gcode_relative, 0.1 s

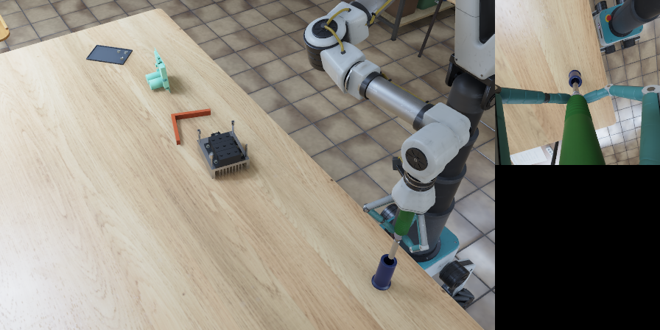R 428 200 187, -5 0 -100, -67 74 3, 20, tips 0 -17 165, 14 8 165, -14 8 165. Base. Camera 1101 589 1141, -39 -58 -72, -84 54 1

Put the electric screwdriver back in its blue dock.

G91 G1 X-0.3 Y-0.2 Z-11.2 A0.0 B0.0 C0.0 S5.1
M100 (thumb) 0.0 -0.9 0.1
M100 (index) -1.7 0.8 -1.0
